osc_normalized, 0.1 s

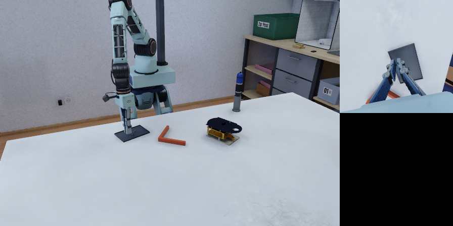R 463 -225 49, 7 1 -100, -97 -22 -7, 6. Base. Camera 1581 -430 663, -85 32 -43, 35 93 -1

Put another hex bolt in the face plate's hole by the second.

[0.000, 0.000, 0.004, 0.000, 0.000, 0.000, 1.00, 0.000, 0.000, 0.000]
